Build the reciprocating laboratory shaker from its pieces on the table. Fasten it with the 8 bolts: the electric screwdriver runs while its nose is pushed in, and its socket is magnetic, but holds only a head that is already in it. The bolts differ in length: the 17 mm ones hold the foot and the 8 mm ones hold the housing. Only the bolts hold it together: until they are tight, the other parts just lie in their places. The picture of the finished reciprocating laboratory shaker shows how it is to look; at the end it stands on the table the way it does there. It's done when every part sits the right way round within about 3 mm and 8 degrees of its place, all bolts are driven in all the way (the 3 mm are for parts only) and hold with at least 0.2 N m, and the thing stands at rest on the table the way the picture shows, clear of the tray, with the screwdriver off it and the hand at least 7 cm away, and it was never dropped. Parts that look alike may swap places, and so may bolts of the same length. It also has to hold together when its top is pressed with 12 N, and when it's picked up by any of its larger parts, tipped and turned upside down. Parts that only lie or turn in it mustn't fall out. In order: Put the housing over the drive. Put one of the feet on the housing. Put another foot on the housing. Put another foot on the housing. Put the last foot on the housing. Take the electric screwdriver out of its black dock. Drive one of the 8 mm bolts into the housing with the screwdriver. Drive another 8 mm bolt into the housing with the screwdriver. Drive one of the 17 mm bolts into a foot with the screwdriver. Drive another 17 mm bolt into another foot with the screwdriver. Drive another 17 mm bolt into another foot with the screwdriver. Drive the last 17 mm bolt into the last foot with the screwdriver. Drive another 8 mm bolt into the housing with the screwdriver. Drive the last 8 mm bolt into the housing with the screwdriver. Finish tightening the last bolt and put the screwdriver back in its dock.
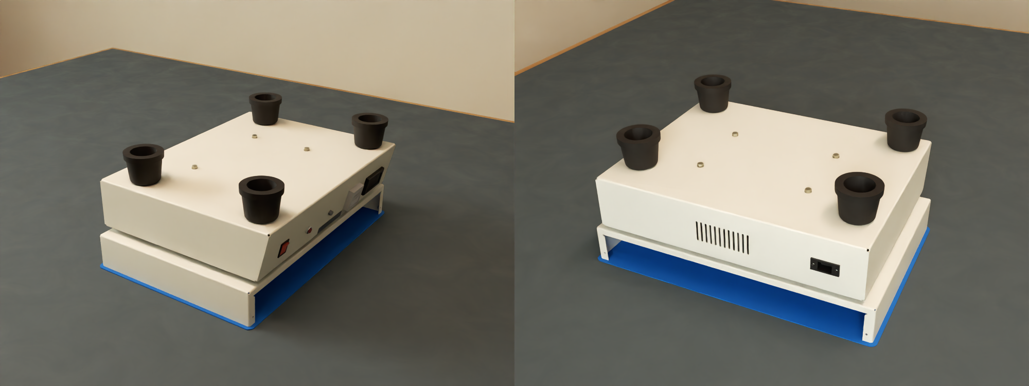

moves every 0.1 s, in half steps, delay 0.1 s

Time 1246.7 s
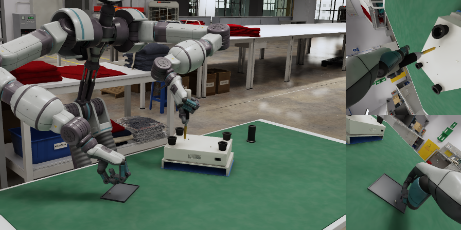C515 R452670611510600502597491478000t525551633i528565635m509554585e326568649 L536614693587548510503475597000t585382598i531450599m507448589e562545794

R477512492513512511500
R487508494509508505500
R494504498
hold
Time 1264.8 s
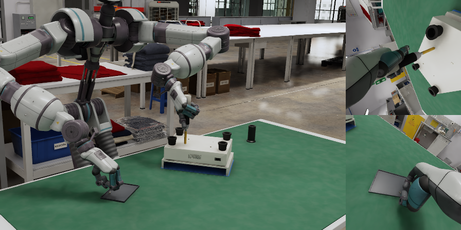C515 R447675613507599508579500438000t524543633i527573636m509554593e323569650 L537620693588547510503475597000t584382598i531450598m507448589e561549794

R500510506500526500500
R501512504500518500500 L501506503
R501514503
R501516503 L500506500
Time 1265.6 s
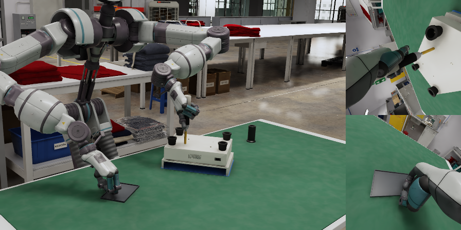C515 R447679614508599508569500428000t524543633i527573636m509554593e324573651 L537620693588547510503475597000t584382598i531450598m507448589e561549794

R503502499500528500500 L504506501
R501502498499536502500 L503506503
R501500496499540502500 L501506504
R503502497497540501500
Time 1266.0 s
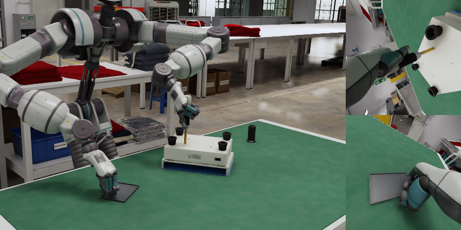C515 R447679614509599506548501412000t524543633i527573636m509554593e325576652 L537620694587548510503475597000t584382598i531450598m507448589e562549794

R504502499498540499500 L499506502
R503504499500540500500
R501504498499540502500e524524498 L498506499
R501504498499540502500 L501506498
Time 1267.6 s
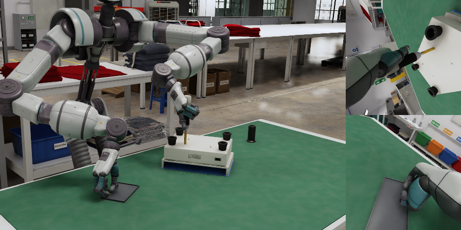C515 R447679612509599494441501419000t524543633i527573636m509554593e346600653 L537621693588547510503475597000t584382598i531450598m507448589e561549794

R500502500499536502500e538522500 L502506501
R500502500501532503500
R503500499501520503500
R503500499499510502500 L501506503
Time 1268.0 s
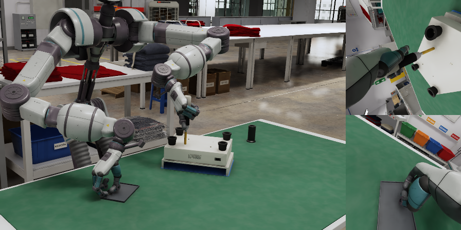C515 R447679612507599493427500431000t524543633i527573636m509554593e352604653 L537621693587548510502475597000t584382598i531451598m507449589e561549794

R501500498 Li501500493m500498494
R500500500500500500500
R500496500 L500506500
R501494498t500501500i500499500
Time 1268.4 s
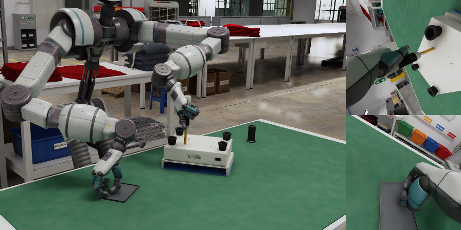C515 R447679612507599492427500432000t524543633i527573636m509554593e353604653 L537621693587547510503475597000t584382598i531451598m507449589e561549794

R501488498
R501482498500498500500
R500478500500494500500 L501506503
R500480500500488500500
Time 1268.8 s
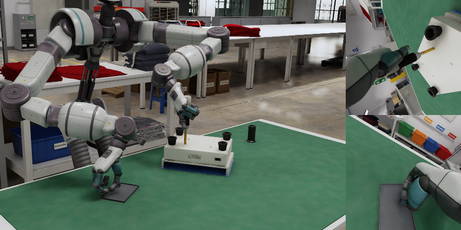C515 R447675612507599492429500430000t524544633i527573636m509554593e352602653 L537621693588547510503475597000t584382598i531451598m507449589e561549794

R500484500500478500500
R502490501499472502500
R502496501500466500500 L500508500
R503500499500466500500
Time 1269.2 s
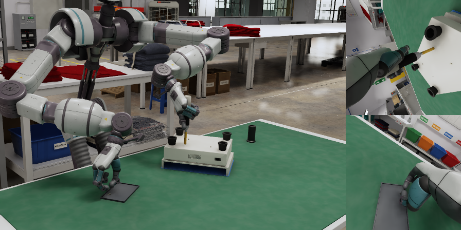C515 R447673612508599493442499419000t524544633i527573636m509554593e347598652 L537621693588547510503475597000t584382598i531451598m507449589e561549794

R501500498500478500500
hold
hold
hold
hold
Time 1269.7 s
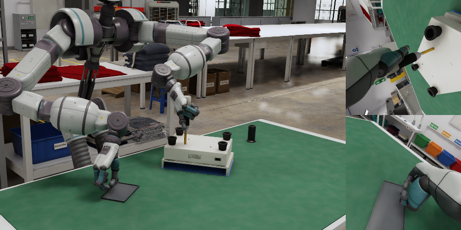C515 R448673612508599494450499413000t524544633i527573636m509554593e345597652 L537621693587547510503475597000t584382598i531451598m507449589e561550794

hold
R503500499500488500500
R503500499500474500500e479474495
R501500498500464500500
R501498498498460499500 L502508501
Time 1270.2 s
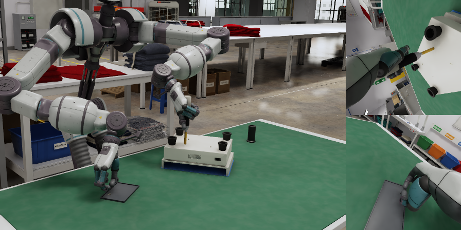C515 R448673612509599495463499407000t524544633i527573636m509554593e341593651 L537621693587547510503475597000t584382598i531451598m507449589e561549794

R501502498500458500500
R501500498500460500500 L501508503
R503500499500460500500
R503500499499460497500
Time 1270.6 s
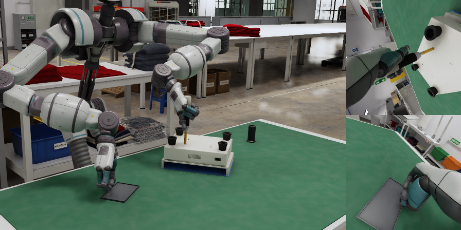C515 R448673612509600497491498400000t524544633i527573636m509554593e335587651 L537621693587548510503475597000t584382598i531451598m507449589e562550794

R501500496499460497500 L500508500
R501500498501460498500
R501500498500460500500
R501500498500460500500 L502508501
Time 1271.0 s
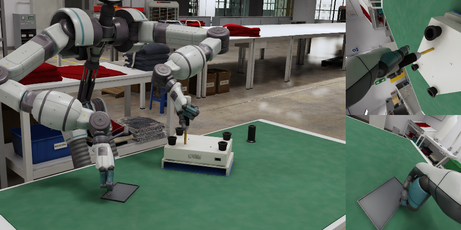C515 R449673612510600499516498401000t524544633i527573636m509554593e329582651 L537621693587548510503475597000t584382598i531451598m507449589e561550794

R501500496500460500500e477464499
R501500496501460498500
R501498496499460497500 L502502501
R503500499501460498500 L500500500501500498500
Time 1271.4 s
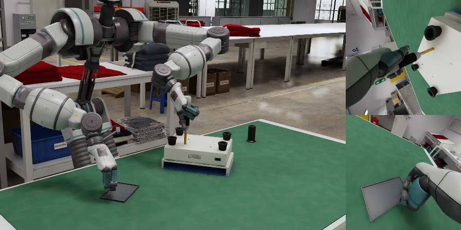C515 R449673611509600501546497411000t524544633i527573636m509554593e326576651 L537621693587548510503475597000t584382598i531451598m507449589e561549794

R503500499500458500500 L500498500
R503500499500460500500 L500498500
R503500499500460500500
R501500498501460498500
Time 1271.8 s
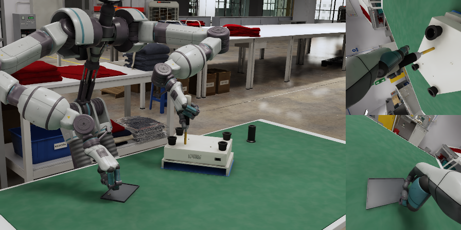C515 R449673611508600503567497426000t524544633i527573636m509554593e324572651 L537620693587548510503475597000t584382598i531451598m507449589e561549794

R501500496501460498500
R503500499500460500500
R503500499500460500500
R503500499500460500500
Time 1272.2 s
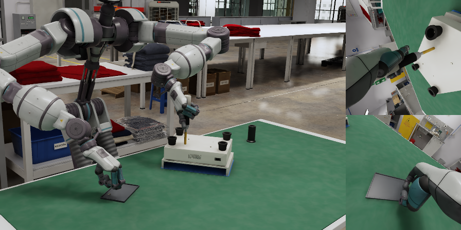C515 R450673611506600505587497451000t524544633i527573636m509554593e325569650 L537620693588547510503475597000t584382598i531451598m507449589e561549794

R503500497500460500500
R505500497500460500500
R504500499500460500500
R503500499500460500500
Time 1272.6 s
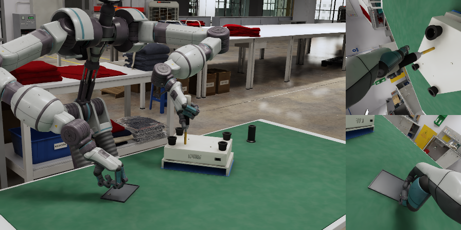C515 R450673611505600505596497473000t524544633i527573636m509554593e327569648 L537620693588547510503475597000t584382598i531451598m507449589e561549794

R503500499500460500500
R503500499500460500500
R504502499499458502500e526518492
R503500499499460502500
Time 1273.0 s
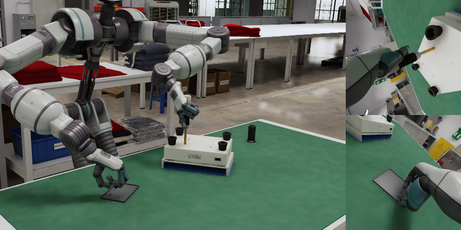C515 R451673611504600506600496501000t524544633i527573636m509554593e331573647 L537620693588547510503475597000t584382598i531451598m507449589e561549794

R504502499501460503500
R503500499502460501500
R502500501499460502500
R503500499499460502500
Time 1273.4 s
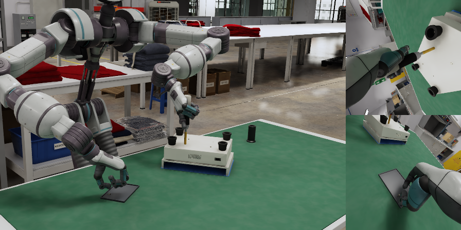C515 R451673611501600506594497533000t524544633i527573636m509554593e337577646 L537620693588547510503475597000t584382598i531451598m507449589e562549794

R503500499499460502500
R503502499499460502500e544512489
R504502499499460502500
R504500499499460502500
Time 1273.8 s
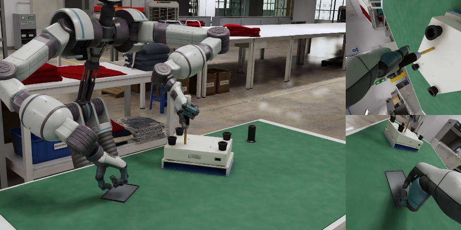C515 R451673611500600505583497555000t524544633i527573636m509554593e345580644 L537620693588547510503475597000t584382598i531451598m507449589e561549794

R504502499499460504500
R503500497499460504500
R505500497499460502500
R503502499499460502500
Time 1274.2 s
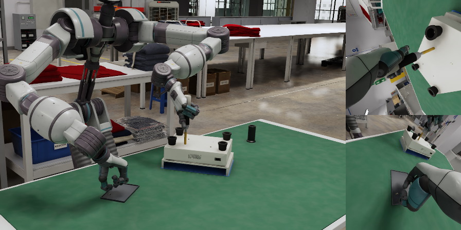C515 R452673610498600504562498579000t524544633i527573636m509554593e354583643 L537620693588547510503475597000t584382598i531451598m507449589e561549794

R502502501499460504500
R504500501499462504500e547498491
R504500501497464503500
R504500499497468501500
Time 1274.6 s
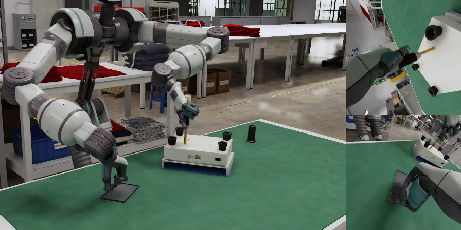C515 R453673611496600502538499593000t524544633i527573636m509554593e363583641 L537620693588547510503475597000t584382598i531451598m507449589e561549794

R500502500499476502500
R500500500499484502500
R500500500499490502500
hold
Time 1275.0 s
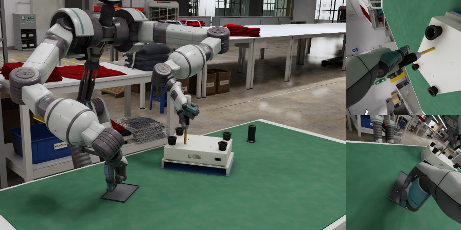C515 R453673611496600501526500597000t524544633i527573636m509554593e367584641 L537620693588547510503475597000t584382598i531451598m507449589e561549794

hold
hold
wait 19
L500504500
L500506500501500498500
